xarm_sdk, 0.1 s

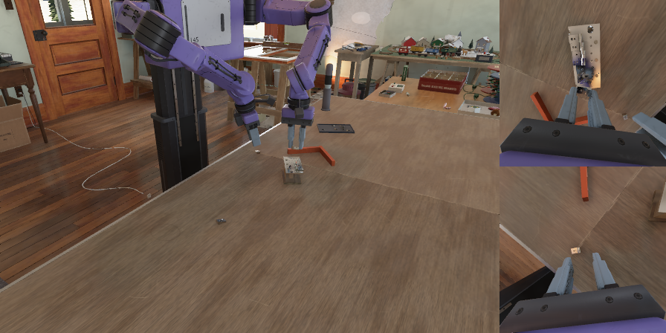R 328 32 64, 1 28 -96, 89 -44 -12, 37. L 499 57 92, 0 0 -100, -86 -51 1, 23. Base. Camera 1161 -746 524, -66 60 -45, 67 74 0
right.set_servo_cartesian([328.1, 32.1, 64.3, -173.0, -15.0, 61.8])
right.set_gripper_position(333)
left.set_servo_cartesian([499.0, 56.6, 91.9, 179.7, 0.0, -59.1])
left.set_gripper_position(207)
base.move(0.0, 0.0, 0.0)

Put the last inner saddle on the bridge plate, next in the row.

right.set_servo_cartesian([314.4, 47.2, 55.7, -177.5, -4.5, 63.6])
left.set_servo_cartesian([515.3, 42.0, 88.7, 179.8, -0.5, -48.6])
left.set_gripper_position(0)
